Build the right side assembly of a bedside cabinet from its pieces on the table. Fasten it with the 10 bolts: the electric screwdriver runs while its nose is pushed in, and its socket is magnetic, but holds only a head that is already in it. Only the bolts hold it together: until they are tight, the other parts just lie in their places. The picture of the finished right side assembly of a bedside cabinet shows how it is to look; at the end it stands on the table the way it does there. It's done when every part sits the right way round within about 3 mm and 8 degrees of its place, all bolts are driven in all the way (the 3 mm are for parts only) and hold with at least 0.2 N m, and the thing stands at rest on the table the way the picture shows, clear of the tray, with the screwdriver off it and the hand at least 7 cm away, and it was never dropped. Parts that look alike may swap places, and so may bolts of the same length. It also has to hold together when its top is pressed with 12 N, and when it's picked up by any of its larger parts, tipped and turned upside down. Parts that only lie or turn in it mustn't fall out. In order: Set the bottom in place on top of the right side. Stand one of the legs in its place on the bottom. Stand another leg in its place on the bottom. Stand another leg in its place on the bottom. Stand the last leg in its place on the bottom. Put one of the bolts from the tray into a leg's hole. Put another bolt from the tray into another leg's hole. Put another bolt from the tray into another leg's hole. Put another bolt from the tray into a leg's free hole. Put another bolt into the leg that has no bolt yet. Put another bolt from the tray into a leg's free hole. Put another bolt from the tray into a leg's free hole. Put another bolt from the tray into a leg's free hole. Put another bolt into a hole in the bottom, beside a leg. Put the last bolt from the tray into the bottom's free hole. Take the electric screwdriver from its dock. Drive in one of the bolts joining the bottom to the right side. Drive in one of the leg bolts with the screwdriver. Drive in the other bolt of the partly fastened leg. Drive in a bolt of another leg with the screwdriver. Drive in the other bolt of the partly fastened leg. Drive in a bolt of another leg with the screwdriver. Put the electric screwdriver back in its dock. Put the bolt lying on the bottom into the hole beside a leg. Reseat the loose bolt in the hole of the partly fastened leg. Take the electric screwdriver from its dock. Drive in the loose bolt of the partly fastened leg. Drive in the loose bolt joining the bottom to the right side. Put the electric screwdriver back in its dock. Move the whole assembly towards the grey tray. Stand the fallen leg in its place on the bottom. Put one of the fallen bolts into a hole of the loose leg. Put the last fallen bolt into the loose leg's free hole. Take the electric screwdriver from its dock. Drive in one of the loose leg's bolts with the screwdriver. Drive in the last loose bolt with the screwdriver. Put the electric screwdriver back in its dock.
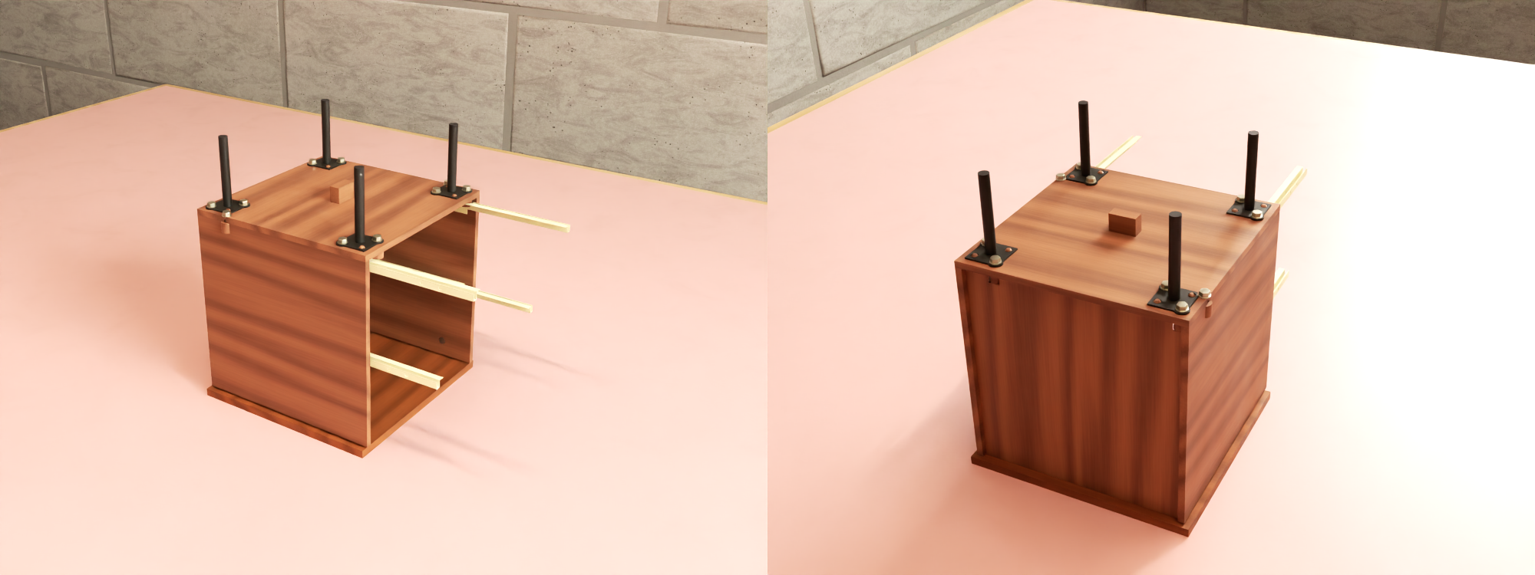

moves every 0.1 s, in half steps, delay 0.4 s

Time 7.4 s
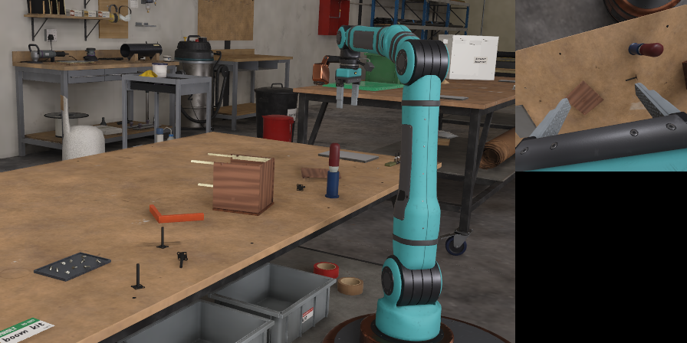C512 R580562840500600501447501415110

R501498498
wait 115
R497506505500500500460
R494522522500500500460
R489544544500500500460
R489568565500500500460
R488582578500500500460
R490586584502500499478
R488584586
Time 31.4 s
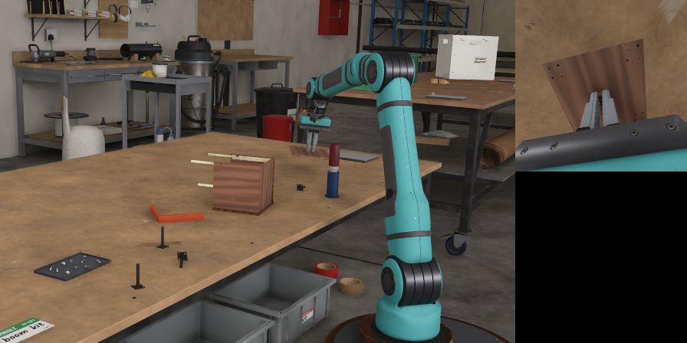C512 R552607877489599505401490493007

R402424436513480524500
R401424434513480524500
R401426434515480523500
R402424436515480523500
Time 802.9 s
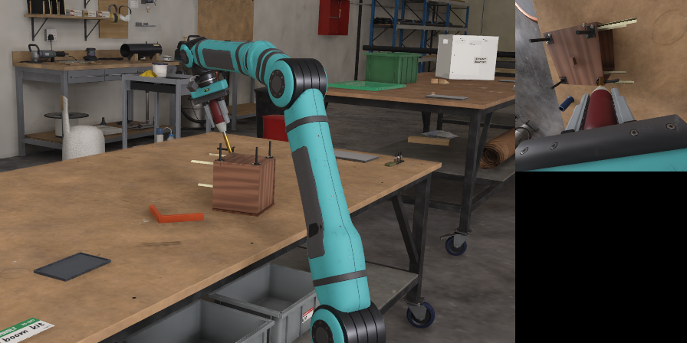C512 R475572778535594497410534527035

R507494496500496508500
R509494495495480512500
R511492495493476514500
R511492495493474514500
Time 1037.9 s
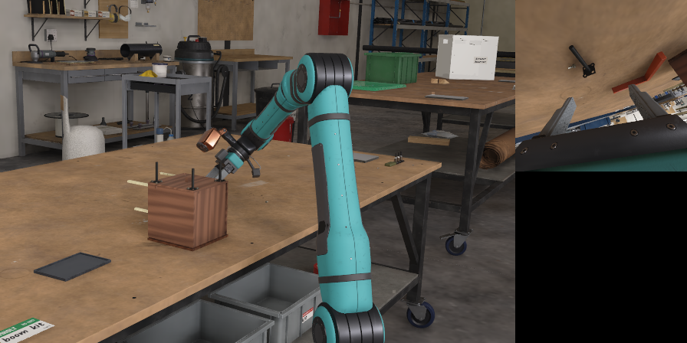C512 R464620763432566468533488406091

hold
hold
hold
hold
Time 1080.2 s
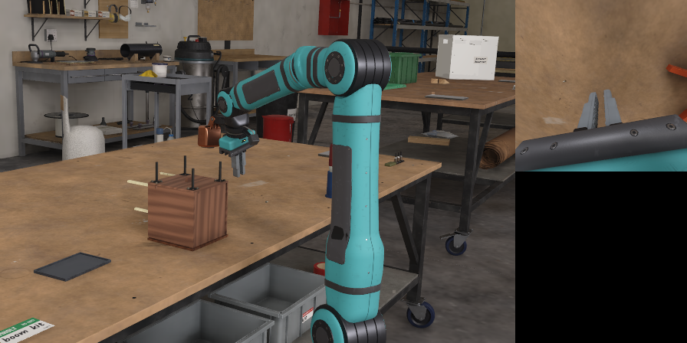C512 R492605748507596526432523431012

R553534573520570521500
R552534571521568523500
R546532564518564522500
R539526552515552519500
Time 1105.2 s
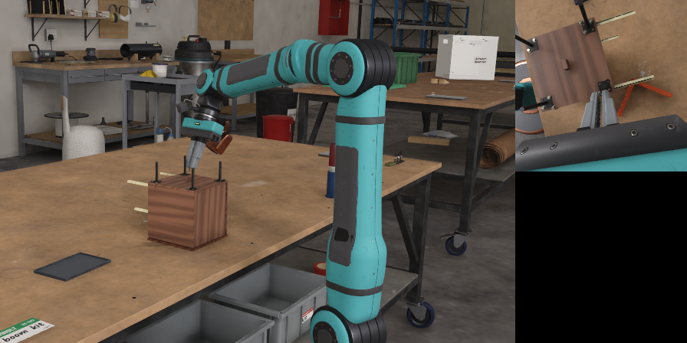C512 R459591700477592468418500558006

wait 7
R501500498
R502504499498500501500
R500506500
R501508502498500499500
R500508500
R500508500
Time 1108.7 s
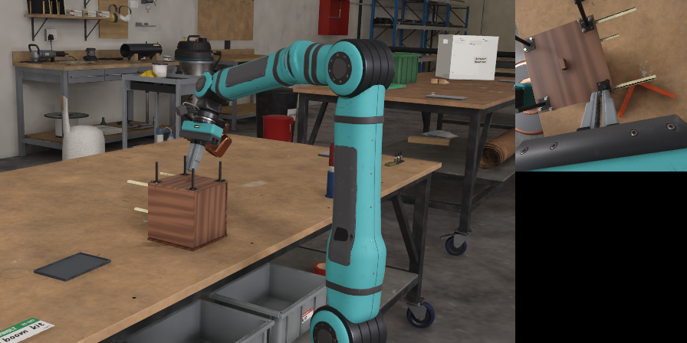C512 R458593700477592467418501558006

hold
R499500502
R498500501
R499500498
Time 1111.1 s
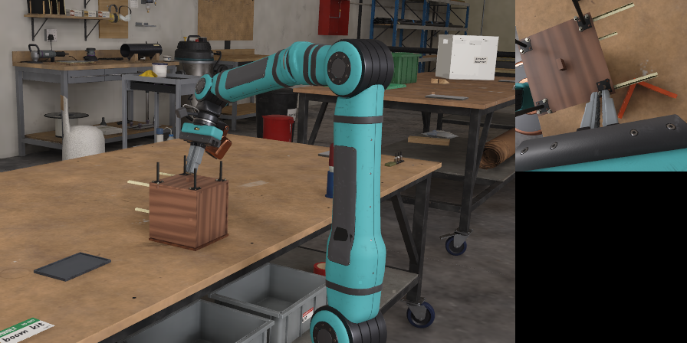C512 R458594701478592467418501558006

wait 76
R502498499
hold
R502500501
R502502499
R502504499
R501498498
hold
hold
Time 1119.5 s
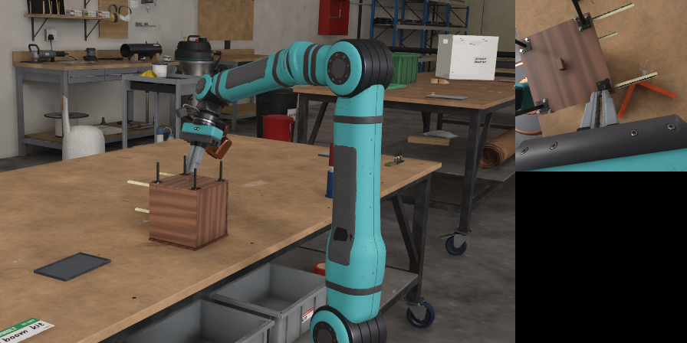C512 R458594701477592467418501558006

hold
hold
hold
hold
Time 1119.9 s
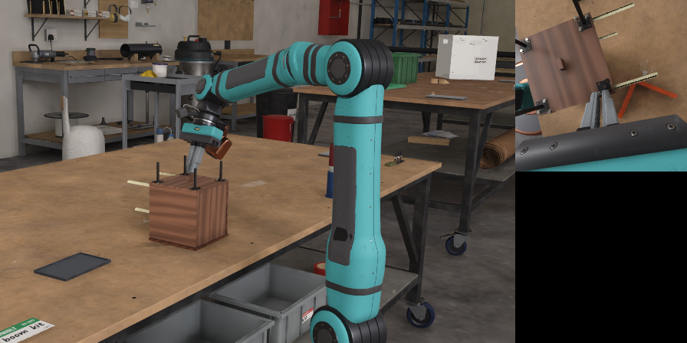C512 R458594701477591467418501558006

R502498499
R500498500
hold
hold
R502500499
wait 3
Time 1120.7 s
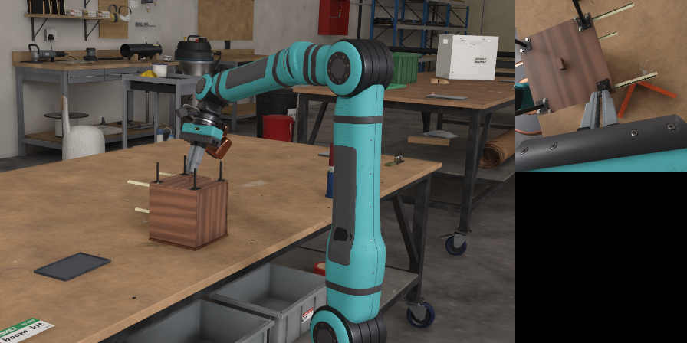C512 R458594701477591467418501558006

hold
hold
R501502498
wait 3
R501500498
hold
hold
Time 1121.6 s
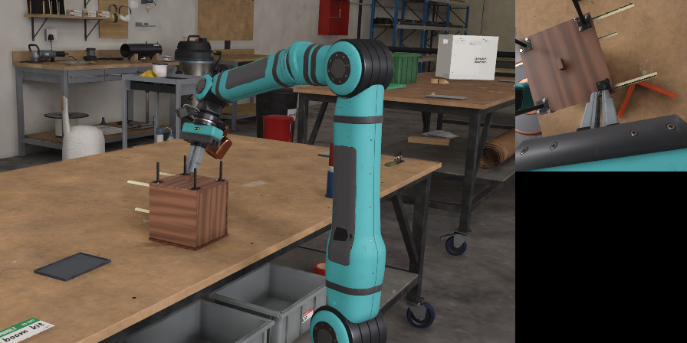C512 R458594701477591467418501558006

hold
R501498498500500500514
R501498498500500500504
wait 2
R502492499
R504480501
R507468504
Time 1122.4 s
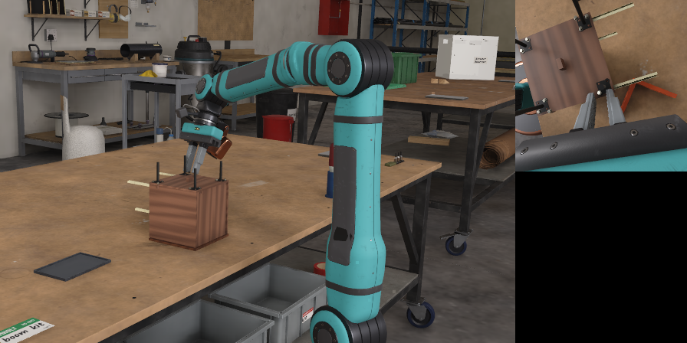C512 R458594701477591467418501558011

R508460506
R508464508
hold
R502490501
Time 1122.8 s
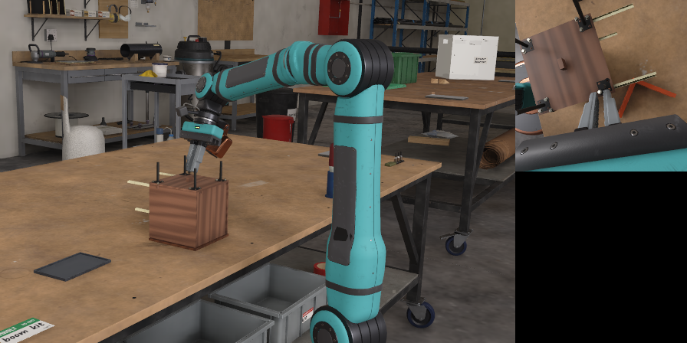C512 R459593701477591467418501558010

hold
hold
hold
hold
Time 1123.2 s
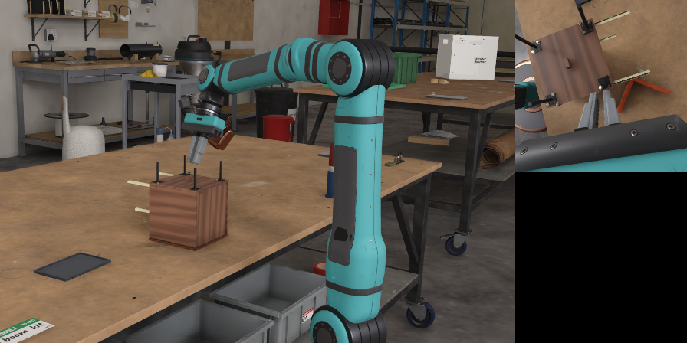C512 R460588702477591467418501558010

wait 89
R502502506504496501505
R503510526512486505500
R506524554523474510497
R508540583533462514500
R509552601542454516500
R510556613545448515500
R511556617549446512500
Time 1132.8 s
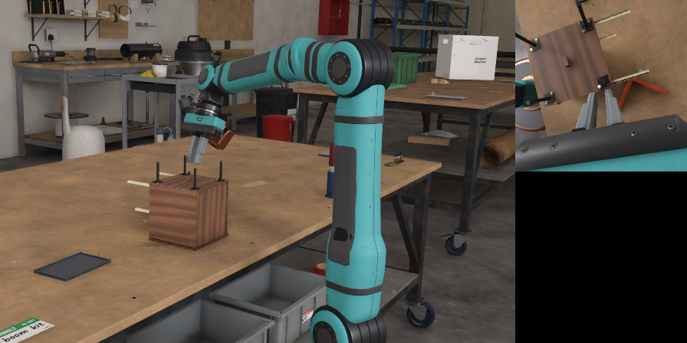C512 R460588704478592468417499556015

R511552615550444509500
R512550613551444505500
R511550609551444503500
R509552609550446501500
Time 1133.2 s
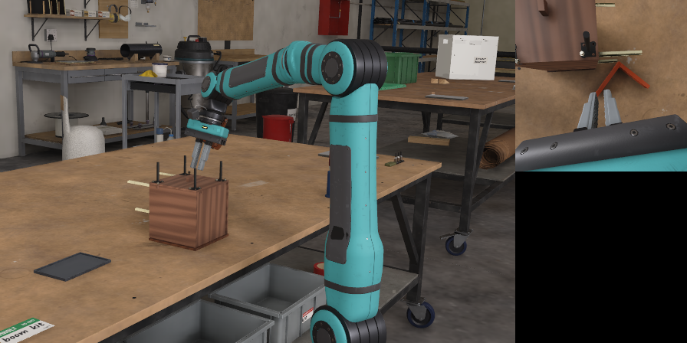C512 R461596720476596482407482531012

R507552610551446497500
R508552612550446495500
R513548610549446491500
R518544603545452490500
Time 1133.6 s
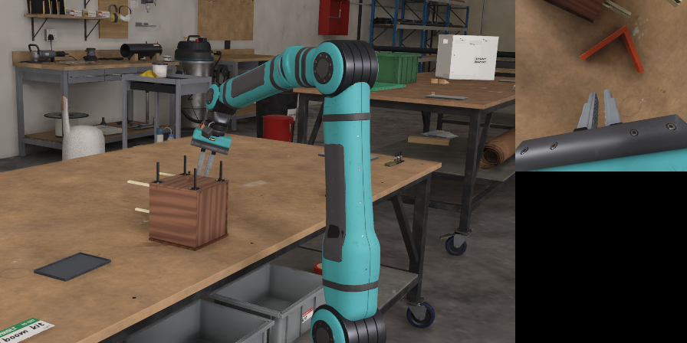C512 R463606740475597502403476492012

R516536583539462491500
R509526558528474495500
R506512529515486496500
hold
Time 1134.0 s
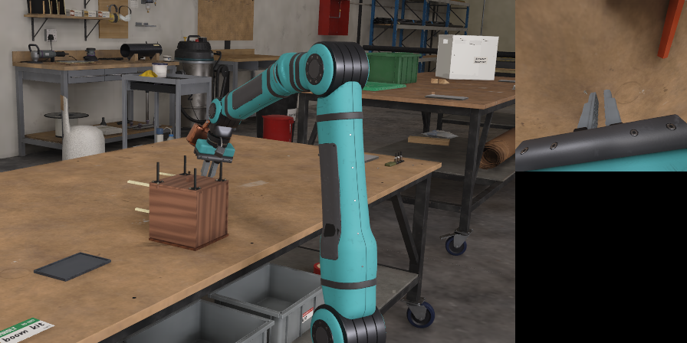C512 R465615759474594521412486456012

hold
hold
hold
hold
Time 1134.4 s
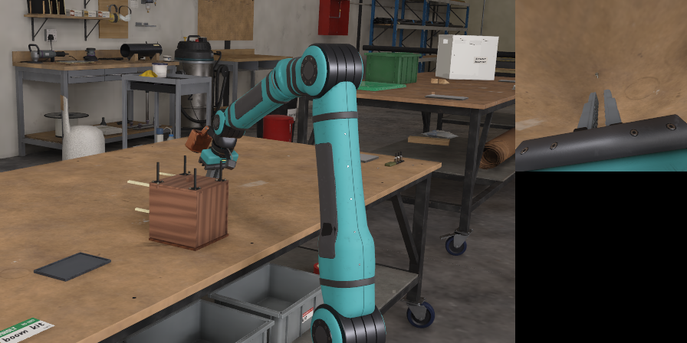C512 R467621771474591533421499438012

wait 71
R499496496
R498496494 B500499500
R496496493 B500497500
R498498492 B500496500
R495498491 B500496500
R495498489 B500495500
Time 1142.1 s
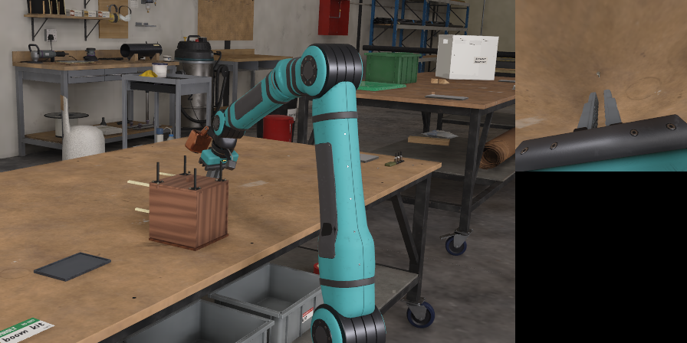C512 R467621771474591534421500438012

R492496486 B500494500
R494496485 B500493500
R491496482 B500492500
R491496482 B500491500
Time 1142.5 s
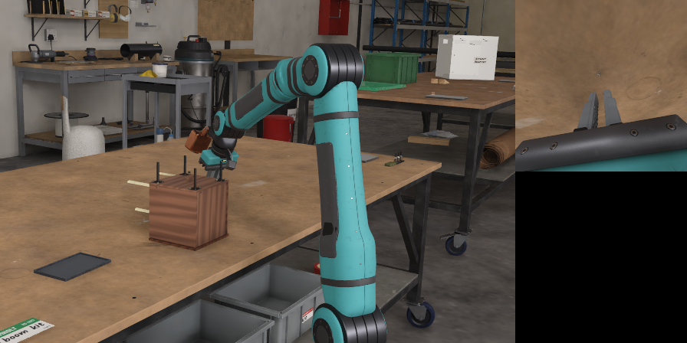C512 R467621772474591534421500438012

R488498480 B499491500
R488498478 B499490499
R487496476 B500489499
R487496476 B500488500
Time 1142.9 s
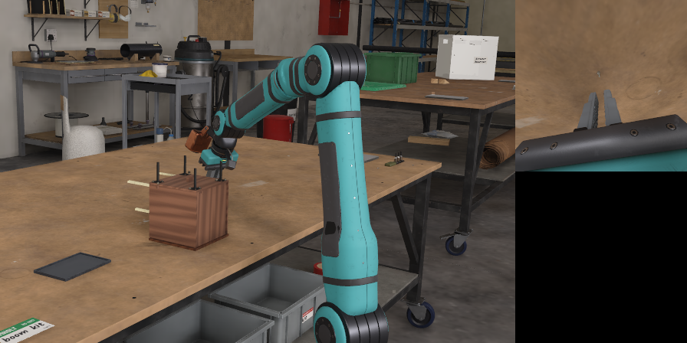C512 R467620772474591534421501438012

R485498475 B500488500
R484498471 B500487500
R484496471 B500486500
R484498471 B500486500
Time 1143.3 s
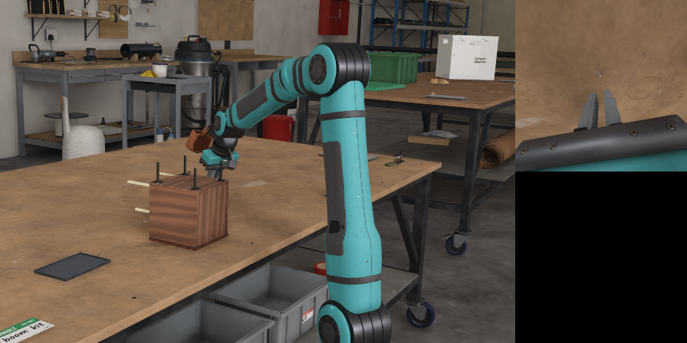C512 R468621772474590534421500438012

R483496469 B499485500
R483496467 B499485499
R480496466 B499484500
R480496466 B500484500
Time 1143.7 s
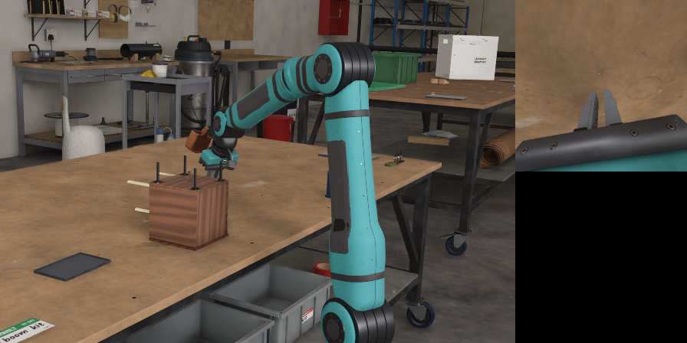C512 R467621772474591534421501438012

R480498466 B500483500
R480498466 B500482499
R480498464 B500482499
R477498463 B500482500
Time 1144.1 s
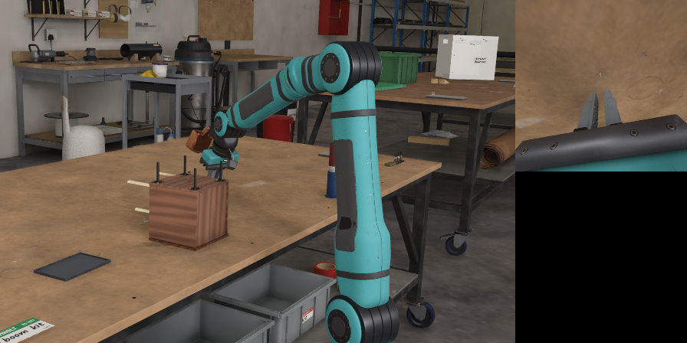C512 R468620772474590534421500438012

R477498461 B500482500
R477496463 B499481500
R479496462 B499481499
R477496463 B499481500
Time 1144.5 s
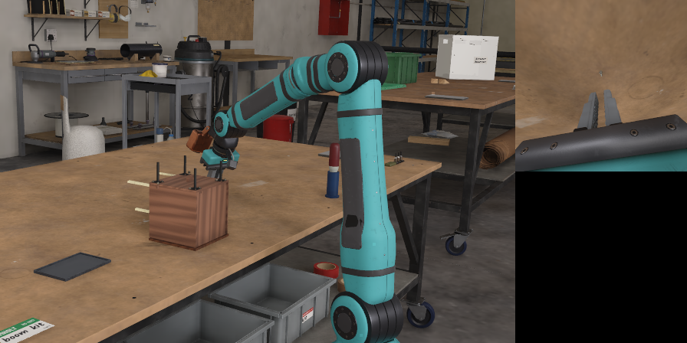C512 R468621772474591534421500438012

R477498463 B500481500
R477498461 B500481500
R477498461 B500481499
R479496460 B500481499
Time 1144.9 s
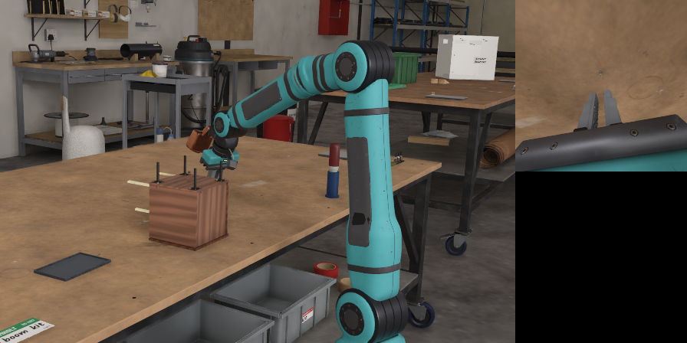C512 R468620772474590534421500439012

R477496461 B500480500
R477498463 B499480500
R477498463 B499481500
R477498463 B499482499
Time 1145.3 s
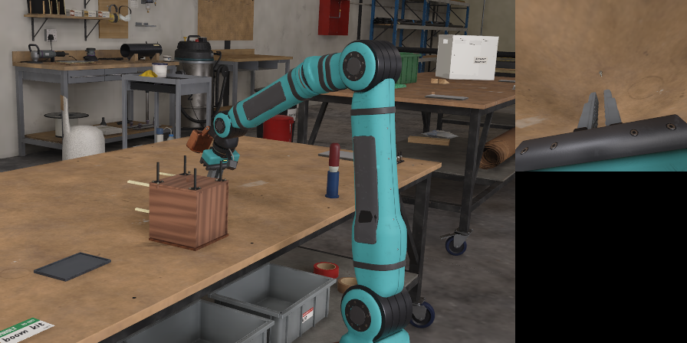C512 R468621772474590534421500439012

R477496463 B500482500
R477498463 B500481500
R480498464 B500482500
R480498464 B500482499
